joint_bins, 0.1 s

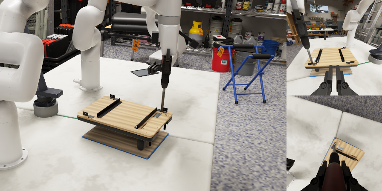R joints -86 -34 104 90 33 81 1, 502 3 280, 2 1 -100, 26 -97 0, 33. L joints -1 14 -11 129 64 98 -148, 419 172 203, -26 -95 -18, -97 26 0, 8. Camera 670 -1010 610, -22 89 -40, 96 26 5

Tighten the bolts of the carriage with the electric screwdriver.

128 128 128 128 128 128 128 0 128 128 128 128 128 128 128 26
